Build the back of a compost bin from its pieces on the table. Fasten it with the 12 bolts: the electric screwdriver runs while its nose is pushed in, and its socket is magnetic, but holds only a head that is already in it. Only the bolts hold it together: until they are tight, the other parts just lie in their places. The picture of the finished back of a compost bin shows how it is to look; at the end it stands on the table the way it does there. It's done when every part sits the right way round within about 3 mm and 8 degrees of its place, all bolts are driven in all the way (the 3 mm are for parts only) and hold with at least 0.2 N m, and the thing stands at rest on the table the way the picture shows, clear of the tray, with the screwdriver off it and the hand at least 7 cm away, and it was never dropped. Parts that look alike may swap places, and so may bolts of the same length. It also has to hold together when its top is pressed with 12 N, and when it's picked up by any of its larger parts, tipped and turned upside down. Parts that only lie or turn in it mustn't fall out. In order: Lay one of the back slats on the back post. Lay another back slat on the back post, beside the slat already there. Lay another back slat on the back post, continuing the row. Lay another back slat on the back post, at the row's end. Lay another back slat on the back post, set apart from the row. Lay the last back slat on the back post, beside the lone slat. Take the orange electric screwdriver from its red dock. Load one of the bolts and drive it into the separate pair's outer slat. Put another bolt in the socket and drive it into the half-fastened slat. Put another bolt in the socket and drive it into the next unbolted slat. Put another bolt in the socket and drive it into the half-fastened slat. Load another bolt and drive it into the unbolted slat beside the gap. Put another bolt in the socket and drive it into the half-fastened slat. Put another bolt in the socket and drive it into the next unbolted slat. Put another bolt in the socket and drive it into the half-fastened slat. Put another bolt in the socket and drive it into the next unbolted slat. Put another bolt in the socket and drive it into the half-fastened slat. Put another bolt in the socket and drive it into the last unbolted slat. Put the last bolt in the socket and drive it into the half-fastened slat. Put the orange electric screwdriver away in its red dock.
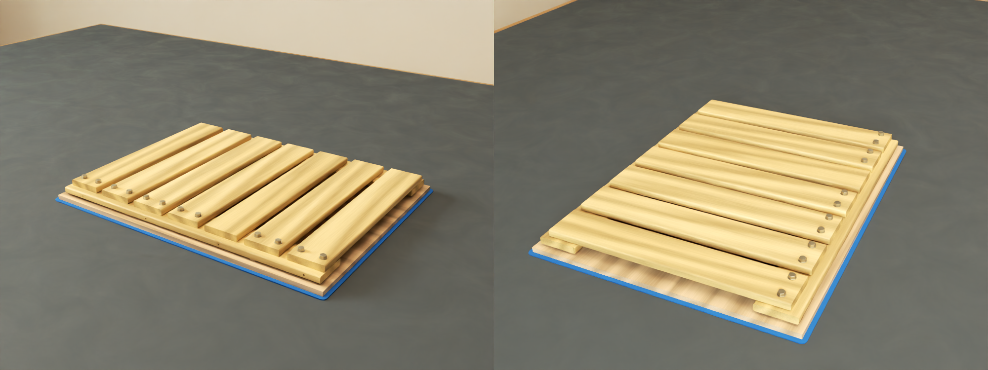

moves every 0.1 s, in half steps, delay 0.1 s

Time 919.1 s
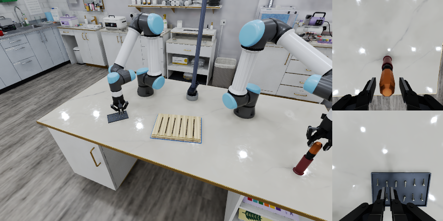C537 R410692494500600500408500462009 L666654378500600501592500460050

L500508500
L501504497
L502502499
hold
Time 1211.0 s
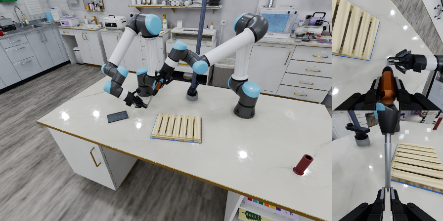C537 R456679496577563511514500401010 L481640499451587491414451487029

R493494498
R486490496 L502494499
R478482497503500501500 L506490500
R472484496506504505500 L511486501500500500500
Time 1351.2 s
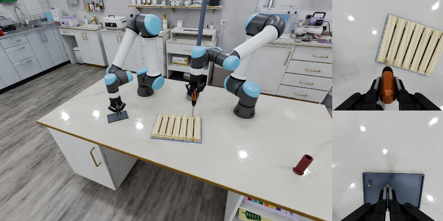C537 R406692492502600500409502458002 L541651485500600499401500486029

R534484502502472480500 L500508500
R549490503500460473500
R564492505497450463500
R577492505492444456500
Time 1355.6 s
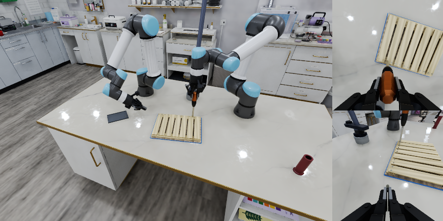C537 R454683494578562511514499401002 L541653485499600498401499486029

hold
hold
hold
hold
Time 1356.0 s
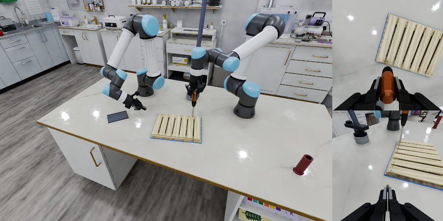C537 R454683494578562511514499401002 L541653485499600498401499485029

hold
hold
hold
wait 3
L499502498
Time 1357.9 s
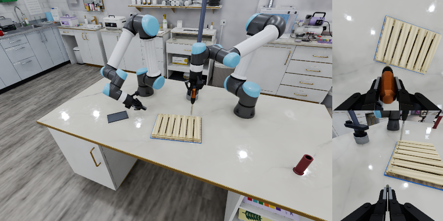C537 R454683494578562511514500401002 L537646486496600497401495486029

L434486517499500517500
L418484520498500521500
L411482522497500524500
L403480525496500527500
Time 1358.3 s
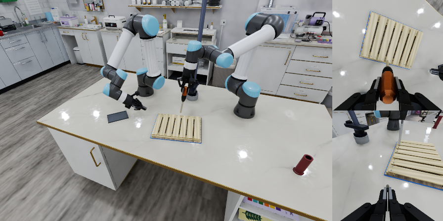C537 R454683494578562511514500401002 L520643490482598496403481486029

L401478525496500528500
L399480526496500528500
L404480527496500528500
L410482527498500526500
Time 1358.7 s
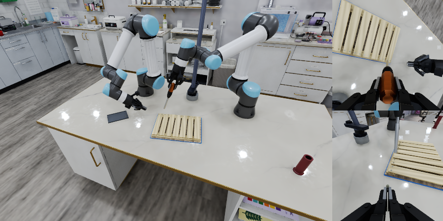C537 R454683494578562511514500401002 L498639496463593493408463486029

L421484523497502522500
L436492516497502518500
L451502511498500513500
L468506504499500511500
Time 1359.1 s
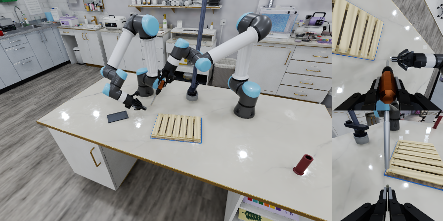C537 R454683494578562511514500401002 L484638500453588491413452488029

L484506501
L494504500
hold
hold
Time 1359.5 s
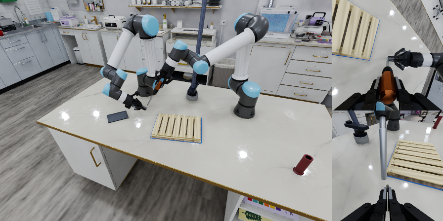C537 R454683494578562511514499401002 L482639500450586491414450488029

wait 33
R501498502501500497500
R503494503501500491500
R504492507503500482500
R506490511503500478500
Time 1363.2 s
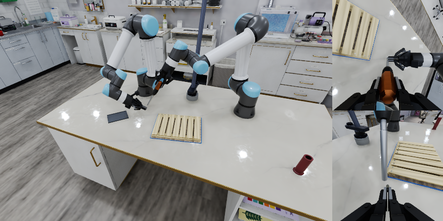C537 R454682495580559511514499401002 L482639500450586491414450488029

R505492509504500480500
R502492506502500487500
R501494502
hold
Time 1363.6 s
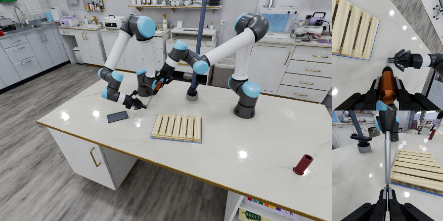C537 R455680496587548512514500401002 L482639500450586491414450488029

R502498499
R504494501
R504494501
R504498501
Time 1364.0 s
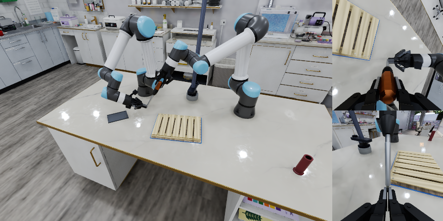C537 R456679496587549512514500401002 L482639500450586491415449488029

R504502501
R504502501
R504500501499500504500
R502496499498500513500
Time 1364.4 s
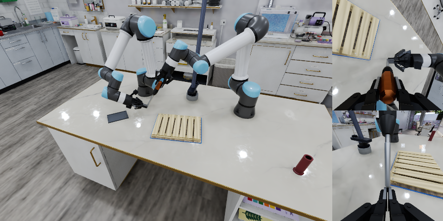C537 R456680496587549512514500401002 L482639500451587491414450488029

R500494500498500520500
R500492500497500522500
R504492501497500518500
R507490502 L497502499
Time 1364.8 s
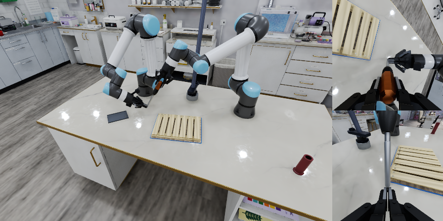C537 R456679496579561511514499401002 L482639500451587491414450488029

R507490502
R506490500
R506492500
hold
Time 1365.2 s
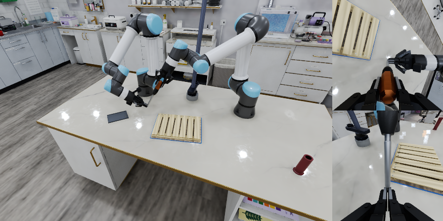C537 R457677496577563511514500401000 L482639500452587491414451488029

R503498501
R498502501
R497504499
hold
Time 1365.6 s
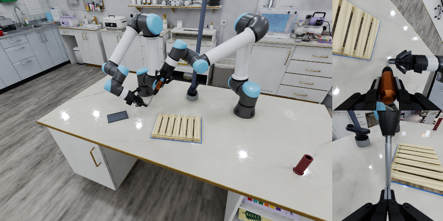C537 R456678496577563511514499401000 L482639500452587491414451488029

hold
R503498501
hold
R502500499500500500514
R502500499500500500504
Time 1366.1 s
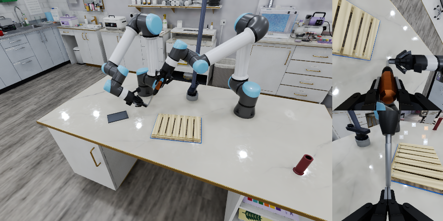C537 R456678496577563511514500401005 L482639500452587491414451488029

R500500500501500497500
R496500499
R493502498
R491498499
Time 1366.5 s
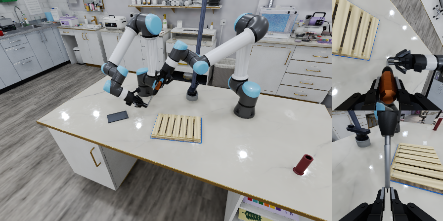C537 R456678496578562511514500401010 L482639500450586491415449488029

R489494499
R489490497
R489490497
R489492499
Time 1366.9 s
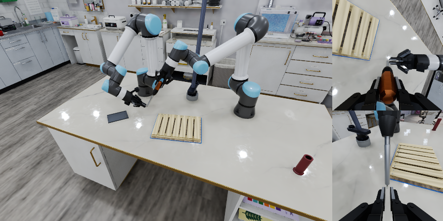C537 R453676496578562511514500401010 L482639500450586491414450488029

R489492499
R491494499
hold
hold
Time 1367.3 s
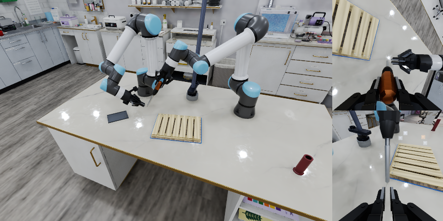C537 R451675495578562511514500401010 L482639500450586491414450488029

hold
hold
hold
hold
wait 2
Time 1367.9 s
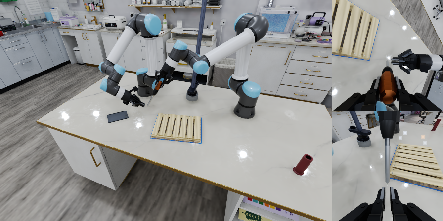C537 R452675496578562511514500401010 L482639500450586491414450488029

hold
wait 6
R498496501 L503494501
R494494500 L506490500
R491496499494496502500 L511484501
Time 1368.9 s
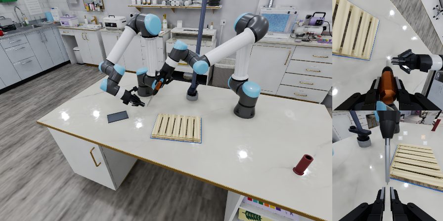C537 R451675496578562511514500401010 L482639500450586491415450488029

R491502499491492505500 L516484499501500497500
R487506498482486508500 L525488494501500496500
R480510496473478513500 L539498490501500491500
R470512497464466518500 L558504486502500487500
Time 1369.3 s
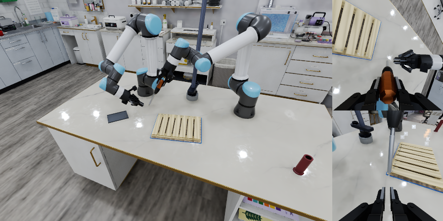C537 R448675495574567510522490403010 L487637499453588492413452488029

R463516497457456522500 L578508481503500482500
R461518496452450526500 L592510479503500478500
R458518494452444528500 L598508477503500476500
R456520495457440530500 L601506474502500474500
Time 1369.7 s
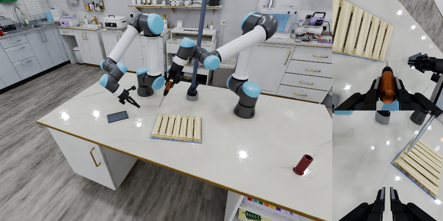C537 R440679494558581508556467424010 L504638495465593494408464487029

R456520495460438532500 L606506470502498472500
R456520495464436531500 L608508470504498472500
R457518497468434531500 L605508473504500473500
R457518497472432532500 L593508477503500476500
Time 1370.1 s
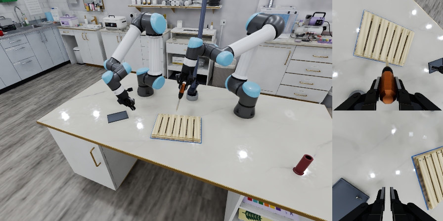C537 R431683493536593505590467470010 L527640489483598497403483486029

R456518495477432533500 L582510480502500479500
R459516496483436533500 L567514485502500480500
R465516496488442529500 L547520489501500485500
R472518498491454524500 L527522493
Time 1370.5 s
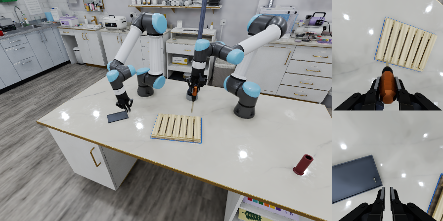C537 R422687492512599502597488521010 L543643485497600499401496486029

R481524500495466518500 L513518496
R489522497497480511500 L506508498499500498500
R495518497497490505500 L502502499
R498510501
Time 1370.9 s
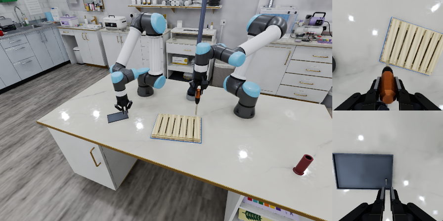C537 R418691492501600500591499542010 L546647484500600498401499486029

R499504503501500502500
hold
R500500500
hold
